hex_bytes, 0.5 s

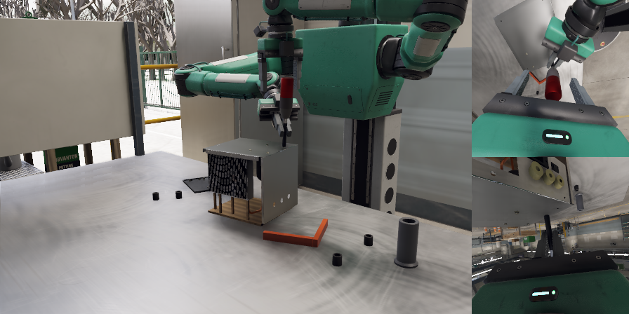R 127 206 1125, 11 50 -86, 99 3 14, 10. L 115 85 1131, 0 100 1, 93 0 38, 86. Camera 438, -1 24 97, 100 3 0

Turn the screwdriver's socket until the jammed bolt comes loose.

80381A7F34207D55D7FFF8077FC80080080080037A
